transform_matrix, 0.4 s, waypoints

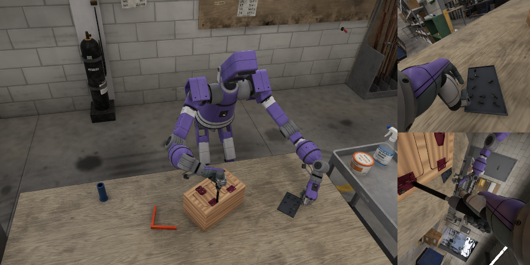R 675 -214 296, 89 30 -34, -35 93 -9, 0, tips 65 96 78, 21 30 73, 6 27 61, -11 24 59. L 652 261 37, -11 -25 -96, -90 44 -1, 7, tips 18 -31 106, 18 -63 108, 7 -44 74, -10 -40 66. Base. Camera 1487 -604 1386, -73 22 -64, 27 96 3
right matrix: -0.289 -0.346 0.893 0.675 -0.193 0.934 0.299 -0.214 -0.938 -0.086 -0.337 0.296; gripper: 0.000; thumb: 0.065 0.096 0.078; index: 0.021 0.030 0.073; middle: 0.006 0.027 0.061; ring: -0.011 0.024 0.059
left matrix: -0.426 -0.898 -0.114 0.652 -0.863 0.441 -0.248 0.261 0.272 -0.007 -0.962 0.037; gripper: 0.007; thumb: 0.018 -0.031 0.106; index: 0.018 -0.063 0.108; middle: 0.007 -0.044 0.074; ring: -0.010 -0.040 0.066
base: 0.000 0.000 0.000

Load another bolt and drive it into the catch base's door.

right matrix: -0.297 -0.347 0.890 0.675 -0.201 0.934 0.296 -0.213 -0.933 -0.091 -0.347 0.290; thumb: 0.064 0.095 0.080; index: 0.021 0.030 0.067; middle: 0.006 0.030 0.059; ring: -0.011 0.027 0.053
left matrix: -0.423 -0.899 -0.112 0.653 -0.865 0.437 -0.246 0.261 0.270 -0.008 -0.963 0.036; thumb: 0.018 -0.031 0.107; index: 0.018 -0.063 0.107; ring: -0.010 -0.040 0.065
